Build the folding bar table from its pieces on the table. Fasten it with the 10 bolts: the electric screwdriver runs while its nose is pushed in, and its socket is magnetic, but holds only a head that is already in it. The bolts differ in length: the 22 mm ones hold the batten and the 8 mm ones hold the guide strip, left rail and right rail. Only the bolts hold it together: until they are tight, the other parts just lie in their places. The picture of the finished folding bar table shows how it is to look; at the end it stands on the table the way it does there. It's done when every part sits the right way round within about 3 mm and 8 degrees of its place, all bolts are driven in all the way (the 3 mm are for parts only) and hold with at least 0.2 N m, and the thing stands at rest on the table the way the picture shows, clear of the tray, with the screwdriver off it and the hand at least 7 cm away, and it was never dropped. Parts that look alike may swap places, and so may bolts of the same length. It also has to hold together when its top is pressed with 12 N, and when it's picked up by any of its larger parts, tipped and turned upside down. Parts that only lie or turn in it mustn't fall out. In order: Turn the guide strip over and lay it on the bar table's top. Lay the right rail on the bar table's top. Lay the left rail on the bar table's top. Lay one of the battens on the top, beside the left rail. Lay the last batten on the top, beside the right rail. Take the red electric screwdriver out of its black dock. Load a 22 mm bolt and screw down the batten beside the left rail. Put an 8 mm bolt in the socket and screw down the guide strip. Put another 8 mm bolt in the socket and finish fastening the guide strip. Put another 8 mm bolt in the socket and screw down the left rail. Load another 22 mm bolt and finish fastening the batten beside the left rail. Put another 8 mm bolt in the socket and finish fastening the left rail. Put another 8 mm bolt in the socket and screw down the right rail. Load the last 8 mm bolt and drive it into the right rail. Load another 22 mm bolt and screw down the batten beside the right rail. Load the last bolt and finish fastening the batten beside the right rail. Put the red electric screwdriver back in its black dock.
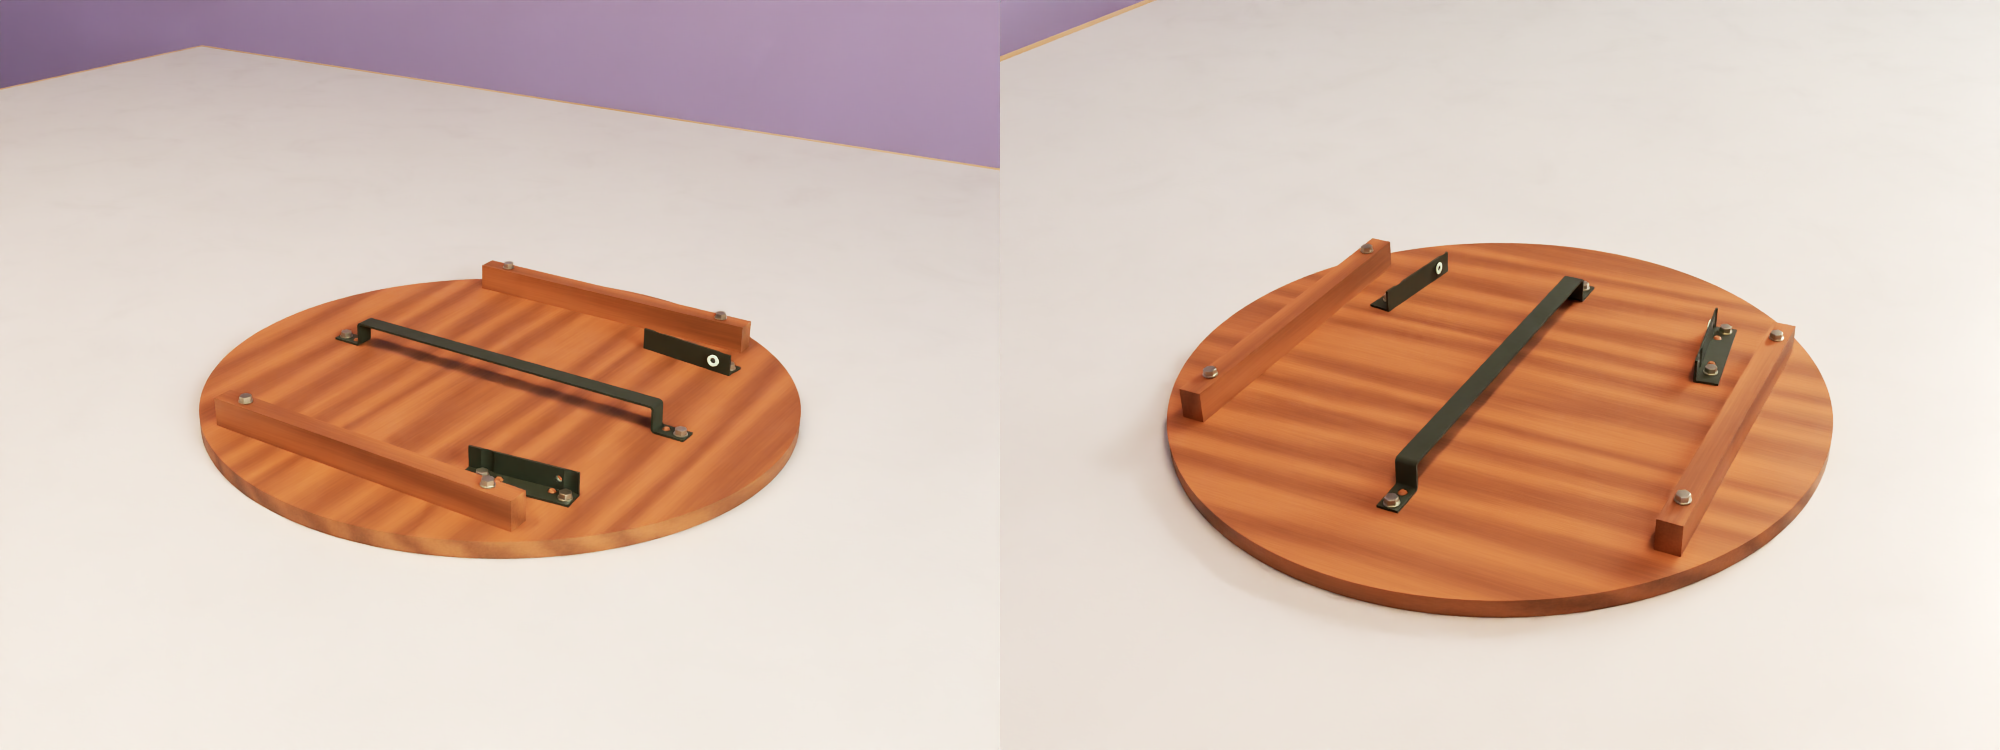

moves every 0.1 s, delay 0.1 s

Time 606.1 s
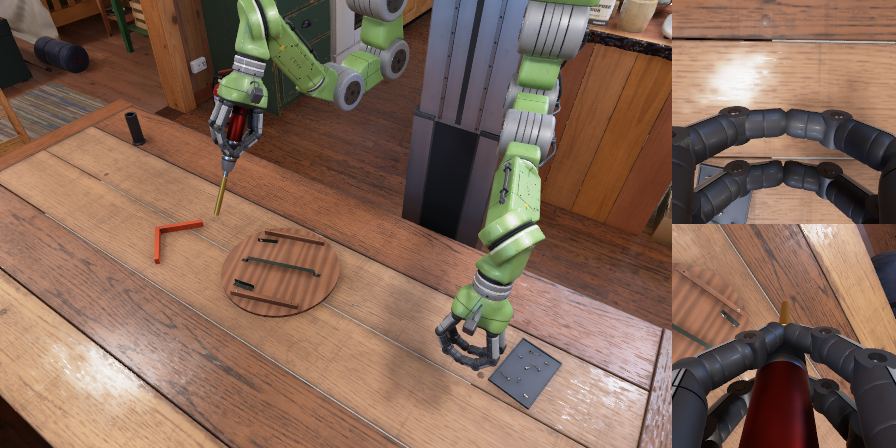C543 R448639451472587461416457466000t519494646i518506645m482509646r482489646e502637516 L554689364482596476419500559000t518507630i518494630m482493630r482507630e593631451

L487516528502510497500e498516512
L482519534502513496500
L480523540503515496500e497516517
Re501497501 L478522541503516496500r500501500
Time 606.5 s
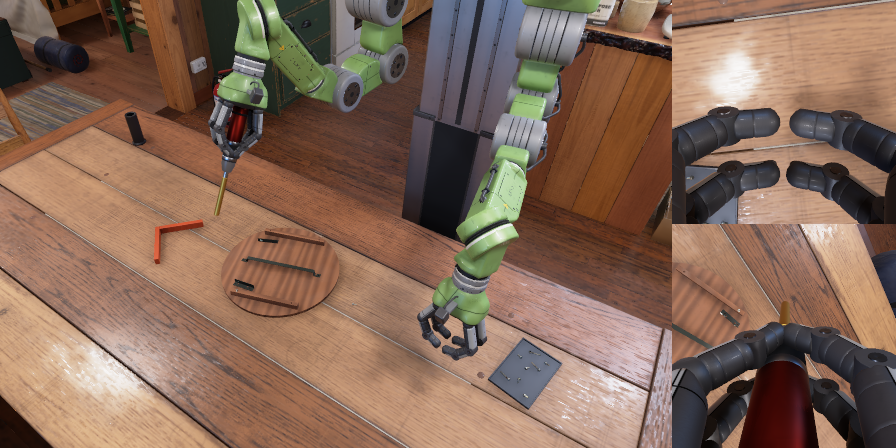C543 R448639451472587461416457466000t519494646i518506645m482509646r482489646e501637516 L549696375484597481429502570005t518510631i518489630m482490631r482510631e592636455

L478525543503516496500
L478524542503517496500
L479526543503517495500
L478525543503516496500
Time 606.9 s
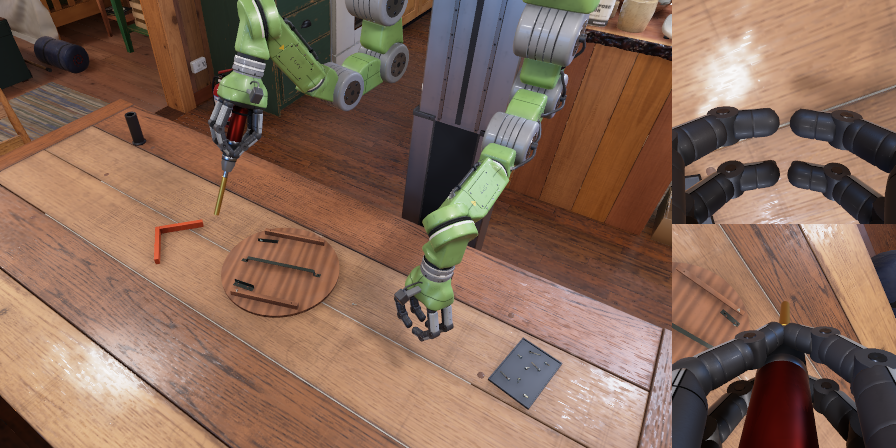C543 R448639451472587461416458466000t519494646i518506645m482509646r482489646e502637516 L538707395487599489450503586005t518511630i518489630m482490631r482511631e591641464

L478525543503516496500
L478524543503516496500
L478524542503517496500
L478524542503517496500
